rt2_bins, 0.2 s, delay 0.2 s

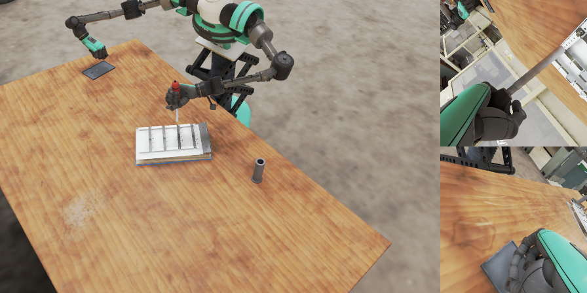R 544 -394 38, 3 1 -100, -40 92 0, 0, tips 18 40 106, 19 53 108, 7 44 67, -10 42 59, -22 40 53. L 695 265 194, 99 -1 -11, 2 99 16, 0, tips 35 -64 103, 20 -38 67, 6 -36 68, -9 -32 63, -22 -31 61. Base. Camera 1405 1048 1115, -55 -39 -74, -63 77 6

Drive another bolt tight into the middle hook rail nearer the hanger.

0 130 141 125 132 120 138 255 128 128 128 128 128 128 128 128 128 128 128 128 128 128 128 129 108 126 123 141 130 255 128 128 128 128 128 128 128 128 128 128 128 128 128 128 128 128 128 128
